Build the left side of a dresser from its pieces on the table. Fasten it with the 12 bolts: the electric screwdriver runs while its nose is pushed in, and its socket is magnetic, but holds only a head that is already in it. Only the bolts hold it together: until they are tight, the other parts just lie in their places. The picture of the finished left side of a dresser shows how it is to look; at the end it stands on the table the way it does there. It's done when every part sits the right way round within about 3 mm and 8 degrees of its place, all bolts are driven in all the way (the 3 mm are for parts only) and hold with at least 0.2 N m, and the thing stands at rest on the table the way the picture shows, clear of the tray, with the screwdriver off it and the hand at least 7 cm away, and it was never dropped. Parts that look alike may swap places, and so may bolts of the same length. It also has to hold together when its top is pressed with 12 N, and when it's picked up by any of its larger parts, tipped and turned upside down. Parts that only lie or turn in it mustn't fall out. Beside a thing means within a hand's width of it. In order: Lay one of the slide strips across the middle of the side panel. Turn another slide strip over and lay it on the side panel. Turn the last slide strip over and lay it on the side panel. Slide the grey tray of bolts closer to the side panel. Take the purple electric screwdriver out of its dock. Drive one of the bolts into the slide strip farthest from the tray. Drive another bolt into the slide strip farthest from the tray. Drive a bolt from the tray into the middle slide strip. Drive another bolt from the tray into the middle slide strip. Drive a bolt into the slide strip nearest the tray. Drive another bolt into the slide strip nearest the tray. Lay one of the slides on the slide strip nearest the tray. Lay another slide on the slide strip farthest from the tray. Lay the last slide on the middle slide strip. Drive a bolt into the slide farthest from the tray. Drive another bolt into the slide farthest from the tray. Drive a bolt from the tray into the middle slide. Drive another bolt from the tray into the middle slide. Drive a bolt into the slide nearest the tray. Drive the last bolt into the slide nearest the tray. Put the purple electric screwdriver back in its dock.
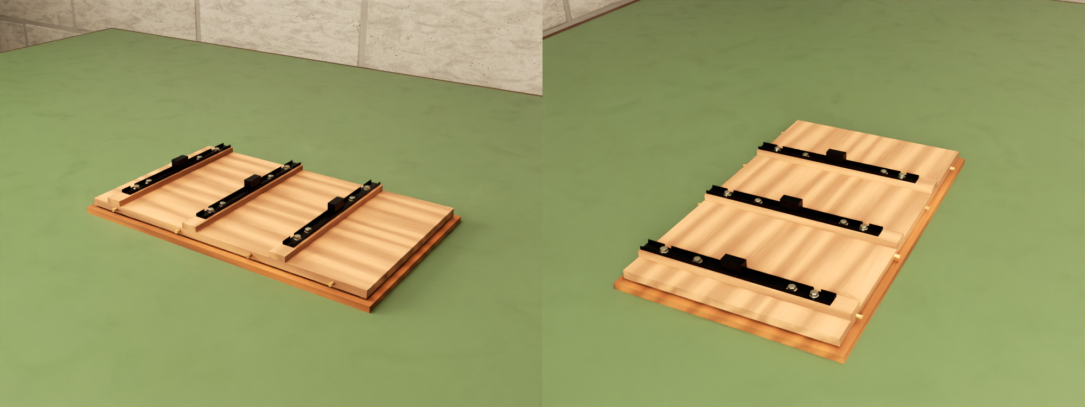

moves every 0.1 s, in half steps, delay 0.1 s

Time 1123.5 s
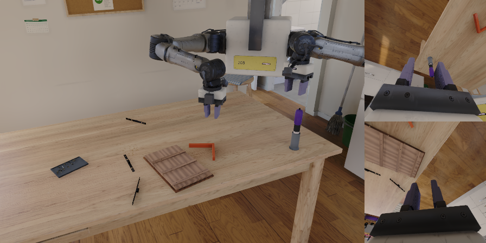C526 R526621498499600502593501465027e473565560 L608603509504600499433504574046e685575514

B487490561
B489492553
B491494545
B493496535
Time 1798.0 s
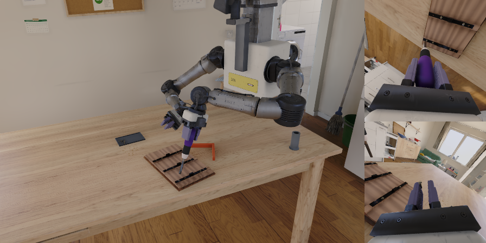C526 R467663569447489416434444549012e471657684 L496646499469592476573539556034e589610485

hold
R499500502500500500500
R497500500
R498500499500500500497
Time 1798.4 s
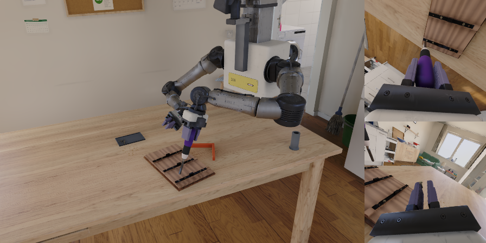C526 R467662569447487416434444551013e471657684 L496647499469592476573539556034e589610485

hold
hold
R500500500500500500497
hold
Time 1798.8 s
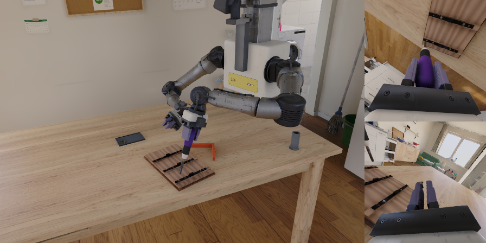C526 R467662568447487416434444551006e471657684 L496646499469592476573539556034e589610485

R500500500500500500504
hold
hold
hold
hold
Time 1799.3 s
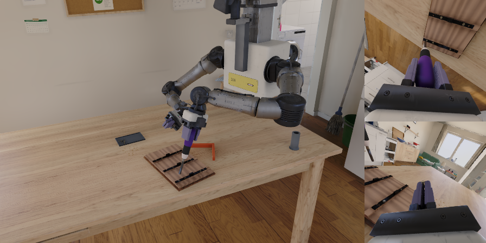C526 R467662568447487416434444551005e471657684 L496647499469592476573539556034e589610485

hold
hold
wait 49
R500500500500500500495 L499498502
R501500498498500496500 L495492509501502498500
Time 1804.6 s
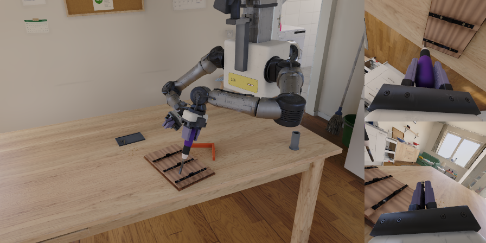C526 R467662568447487416434444551005e471657684 L496647499469592476573539556034e588610485

R501498498496500492500 L491486521504506495500
R501498498492500484500 L485478542507510491500
R503500500488498476500 L479472560511514486500
R504500498488498470500 L473464578515518481500
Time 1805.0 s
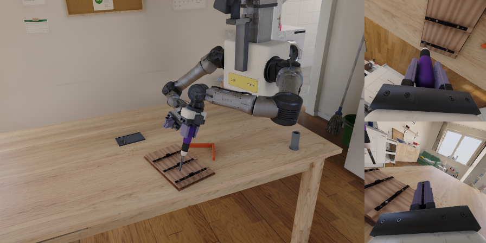C526 R468662568446489417429453553002e473659684 L494644505473595481578533554034e582608488

R505502496486498466500 L468458589514518478500
R505500496484498465500 L469448592513516477500
R507500498484496465500e504506501 L472440592511512476500
R506500499486496466500 L474436586510506477500e424452552
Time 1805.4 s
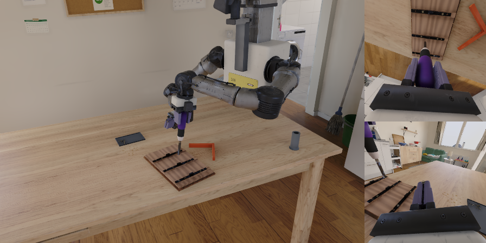C526 R470663567445493417420478555002e474661684 L488635524488599494588513546034e564602496

R503502500488498470500e504504501 L470434581507500478500e431432556
R503500500490498477500 L466428573504492485500e439416559
R501498498492498484500 L460424565501486493500e448414561
R500504497497500490500 L459432556498480499500
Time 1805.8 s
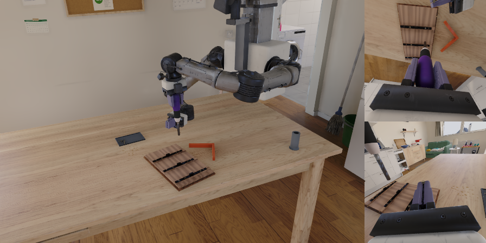C526 R471663567446497416416499555002e475662685 L481620541502600498587499548034e551586509

L458438554496480505500
R501500498 L462460552497484508500
L468480554497488508500e471480544
L479498557
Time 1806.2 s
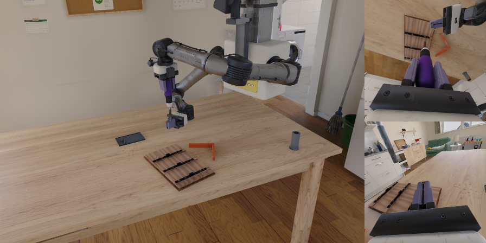C526 R471663567445498416416502555002e475662684 L473610553499600497580502560034e544579519

L487508556499498502500
L493510548
L495508536
L497504520
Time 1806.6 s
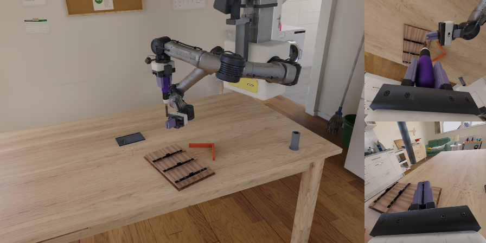C526 R471663567445498416416502555002e475662684 L471611564498600496579504561034e539580525

L498502509
hold
hold
L500498500
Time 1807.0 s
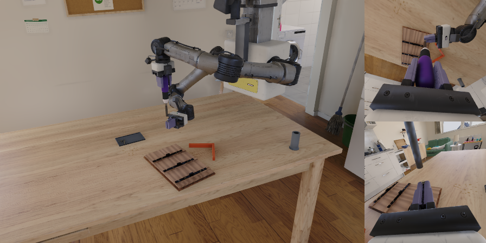C526 R471663567445498416416502555002e475662684 L470612566498600496579504561034e539580526

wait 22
L499504502
L499510502
L500516500
L501518498
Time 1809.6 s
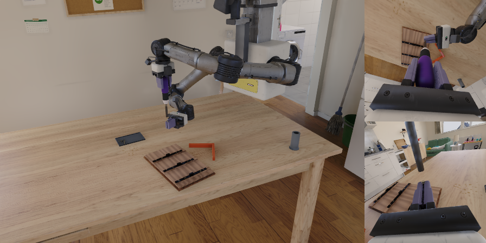C526 R471663567445498416416502555002e475662684 L470614566498600496579504561034e539581525

L501518498
L502514501e502502494
L502510501
L501508498
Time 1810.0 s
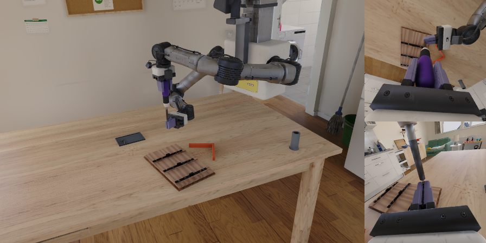C526 R471663567445498416416502555002e475662684 L471618566498600496579504561034e539583524

L501508498
L499506502
L499508502
L499510502
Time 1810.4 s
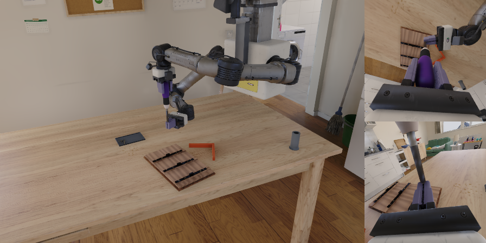C526 R471663567445499416416502555002e476662684 L471619566498600496579504561034e539584524

L500510500
L500510500
hold
hold
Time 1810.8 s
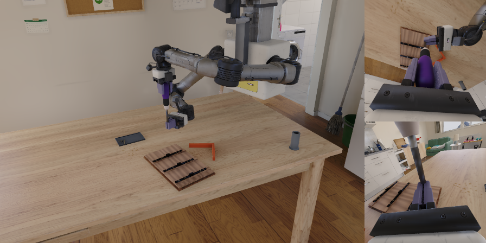C526 R471664567445499416416502555002e476662684 L471620566498600496579504561034e539584524

hold
hold
L500498500
L500494500
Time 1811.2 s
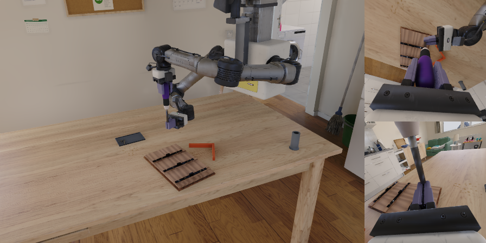C526 R471663567445499416416502555002e476662684 L471620566498600496579504561034e539584524

L498496499
hold
L500500500
hold
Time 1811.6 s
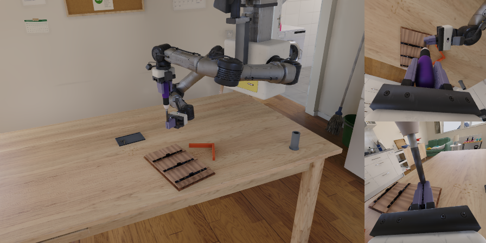C526 R471663567445498416416502555001e475662684 L470619566498600496579504561034e539584524

hold
hold
hold
hold
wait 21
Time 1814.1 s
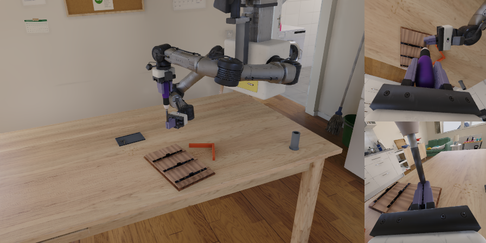C526 R471663567445498416416502555001e476662684 L471619566498600496579504561034e539584524

R500500500500500500514
R500500500500500500512 L500498500
L500494500
hold
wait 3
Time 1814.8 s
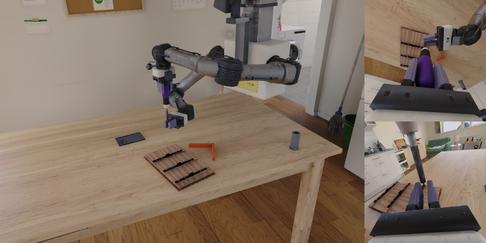C526 R471663567445498416416502555013e476662684 L471619566498600496579504561034e539584524

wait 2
L500494500
L500488500
L502480497
L506476492
